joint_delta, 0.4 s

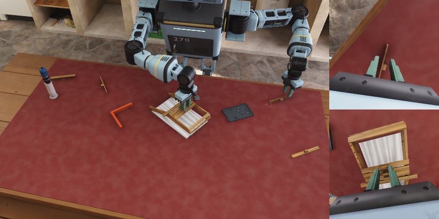R joints 115 3 -90 76 -93 89 -163, 521 47 117, 0 0 -100, 83 -55 0, 25. L joints 116 117 -108 118 -100 72 -53, 236 578 41, -1 0 -100, 82 57 -1, 30. Torso joints 381. Base. Camera 1556 206 1241, -65 -17 -74, -22 97 -3

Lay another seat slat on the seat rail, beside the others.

R518499513500514518499500 L501487463485482465504500 T498
